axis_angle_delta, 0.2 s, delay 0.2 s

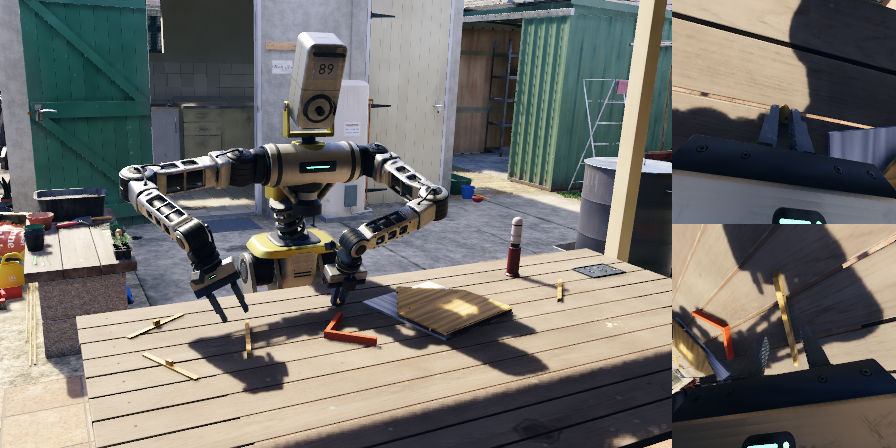R 418 -352 80, 18 41 -89, -26 -86 -44, 45. L 299 -18 17, -41 1 -91, 2 100 0, 15. Base. Camera 1764 -756 666, -87 43 -25, 44 90 3

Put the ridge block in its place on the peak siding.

left position: 0.0 0.1 0.3; gripper: 0.0
base: 0.0 0.0 0.0
